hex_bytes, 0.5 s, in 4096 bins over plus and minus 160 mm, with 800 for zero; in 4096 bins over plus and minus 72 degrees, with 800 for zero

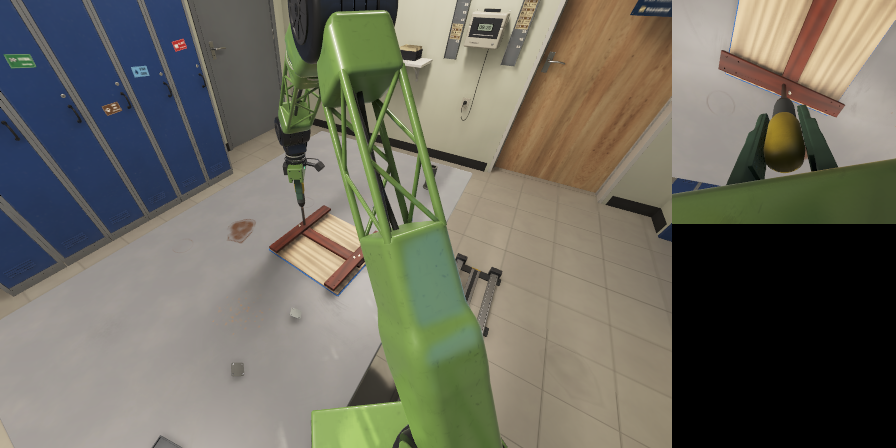R -127 573 791, 2 100 -1, 0 -1 -100, 34. Base. Head -5 42. Camera 748, 0 67 74, 100 0 0

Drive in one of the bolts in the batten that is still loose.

800800800800800800CA0800800800800800
